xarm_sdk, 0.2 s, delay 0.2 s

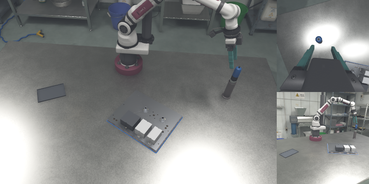R 186 524 251, 14 31 -94, 93 -37 1, 60. Camera 1034 167 965, -65 -7 -76, -10 99 0
arm.set_servo_cartesian([185.7, 523.6, 251.1, 179.1, -19.7, 68.6])
arm.set_gripper_position(637)

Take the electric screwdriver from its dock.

arm.set_servo_cartesian([172.0, 545.2, 226.1, 179.8, -20.4, 64.8])
arm.set_gripper_position(630)
